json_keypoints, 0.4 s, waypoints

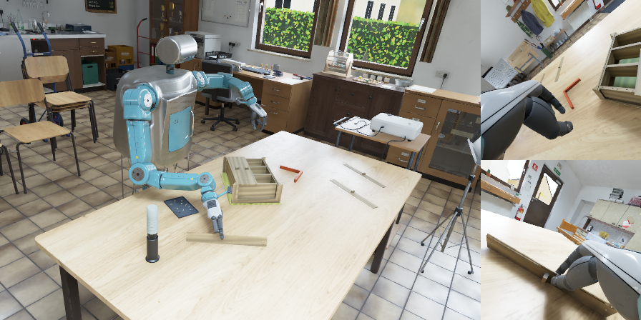R 560 -412 33, 42 -20 -89, 35 -87 36, 0, tips 15 39 125, 16 55 126, 6 43 74. L 429 333 218, 0 1 -100, -100 0 0, 10, tips 15 -29 124, 16 -64 125, 6 -43 74. Base. Camera 960 -1451 841, -30 87 -40, 93 36 10
{"right": {"points": [509.7, -388.9, 139.7, 556.0, -403.8, 29.5, 563.1, -421.1, 36.7], "thumb": [15.2, 39.4, 125.2], "index": [16.4, 55.2, 126.4], "middle": [6.2, 43.3, 74.1]}, "left": {"points": [429.7, 331.6, 337.5, 414.3, 332.7, 217.6, 444.2, 332.7, 217.5], "thumb": [15.1, -28.9, 124.1], "index": [15.5, -64.2, 125.0], "middle": [6.4, -43.3, 74.5]}, "base": [0.0, 0.0, 0.000]}

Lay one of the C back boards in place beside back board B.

{"right": {"points": [534.8, -449.6, 148.8, 560.9, -416.3, 36.1, 568.4, -434.7, 34.1], "thumb": [15.4, 48.6, 122.2], "index": [17.3, 46.3, 123.3], "middle": [6.3, 43.4, 69.4]}, "left": {"points": [429.7, 330.7, 337.3, 414.4, 331.7, 217.4, 444.0, 331.7, 217.3], "thumb": [15.0, -28.9, 124.1], "index": [15.3, -63.6, 124.9], "middle": [6.4, -43.3, 74.2]}, "base": [-0.1, -0.4, 0.000]}
